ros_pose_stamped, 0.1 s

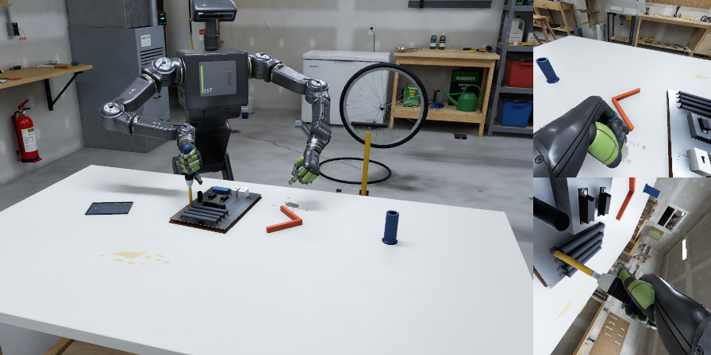R 587 -298 927, 61 -75 -27, 76 64 -6, 0, tips 65 97 77, 21 31 74, 5 28 63, -11 28 59, -27 38 70. L 638 95 857, -17 -61 -77, -98 15 10, 0, tips 21 -44 80, 17 -47 124, 6 -44 74, -10 -40 66, -22 -38 60. Base. Camera 2036 -604 1476, -86 37 -36, 39 92 0
right_pose: {position: {x: 0.5868, y: -0.2981, z: 0.9275}, orientation: {x: 0.319, y: 0.730, z: -0.279, w: 0.537}}
right_gripper: {position: 0.0000}
right_thumb: {thumb_x: 0.0646, thumb_y: 0.0970, thumb_z: 0.0773}
right_index: {index_x: 0.0215, index_y: 0.0310, index_z: 0.0745}
right_middle: {middle_x: 0.0054, middle_y: 0.0283, middle_z: 0.0627}
right_ring: {ring_x: -0.0109, ring_y: 0.0276, ring_z: 0.0588}
right_little: {little_x: -0.0273, little_y: 0.0377, little_z: 0.0704}
left_pose: {position: {x: 0.6380, y: 0.0951, z: 0.8574}, orientation: {x: 0.626, y: -0.702, z: 0.183, w: 0.285}}
left_gripper: {position: 0.0000}
left_thumb: {thumb_x: 0.0215, thumb_y: -0.0441, thumb_z: 0.0804}
left_index: {index_x: 0.0173, index_y: -0.0470, index_z: 0.1241}
left_middle: {middle_x: 0.0061, middle_y: -0.0435, middle_z: 0.0743}
left_ring: {ring_x: -0.0103, ring_y: -0.0401, ring_z: 0.0656}
left_little: {little_x: -0.0222, little_y: -0.0385, little_z: 0.0596}
base: {forward: 0.0000, left: 0.0000, turn_left: 0.000}

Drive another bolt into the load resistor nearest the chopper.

right_pose: {position: {x: 0.5878, y: -0.2985, z: 0.9266}, orientation: {x: 0.320, y: 0.730, z: -0.278, w: 0.536}}
right_gripper: {position: 0.0005}
right_thumb: {thumb_x: 0.0641, thumb_y: 0.0958, thumb_z: 0.0796}
right_index: {index_x: 0.0209, index_y: 0.0313, index_z: 0.0702}
right_middle: {middle_x: 0.0055, middle_y: 0.0307, middle_z: 0.0589}
right_ring: {ring_x: -0.0110, ring_y: 0.0297, ring_z: 0.0554}
right_little: {little_x: -0.0275, little_y: 0.0387, little_z: 0.0681}
left_pose: {position: {x: 0.6379, y: 0.0951, z: 0.8575}, orientation: {x: 0.626, y: -0.702, z: 0.183, w: 0.285}}
left_thumb: {thumb_x: 0.0215, thumb_y: -0.0441, thumb_z: 0.0803}
left_index: {index_x: 0.0169, index_y: -0.0469, index_z: 0.1240}
left_middle: {middle_x: 0.0062, middle_y: -0.0434, middle_z: 0.0750}
left_ring: {ring_x: -0.0103, ring_y: -0.0400, ring_z: 0.0655}
left_little: {little_x: -0.0222, little_y: -0.0384, little_z: 0.0595}
base: {forward: -0.0001, left: -0.0002, turn_left: 0.000}
